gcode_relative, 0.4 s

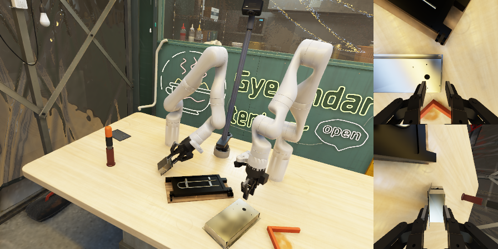R 317 -183 840, 43 -57 -71, 42 -57 71, 29. L 397 231 866, 0 0 -100, -92 39 0, 38. Camera 1173 251 1484, -83 -36 -42, -43 90 8

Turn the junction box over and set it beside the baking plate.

T1 G91 G1 X2.7 Y-4.5 Z0.0 A0.0 B0.0 C0.0 S47.5
T2 G91 G1 X0.1 Y-0.1 Z0.0
